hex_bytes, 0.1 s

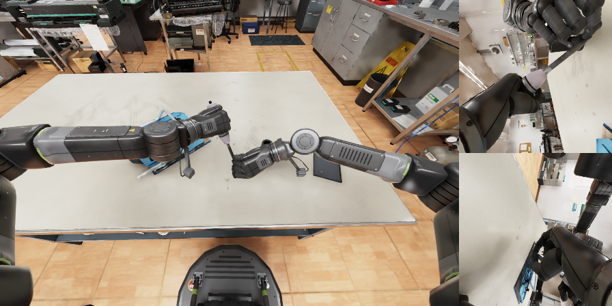R 18 440 282, -63 59 50, -62 0 -78, 0, tips 19 40 107, 20 54 108, 6 45 63, -10 43 56, -22 42 51. L -30 345 391, 7 50 86, -97 22 -5, 0, tips 36 -63 103, 20 -36 70, 5 -34 70, -9 -31 65, -21 -29 64. Base. Camera 1265, 0 80 60, 100 0 0

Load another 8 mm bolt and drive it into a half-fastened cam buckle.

800800800800800800FFF7FD7DF8007F782B8008008008008008008008008008007C68057D57CF7DB80EFFF800800800800800800800800800800800800800800800800800800
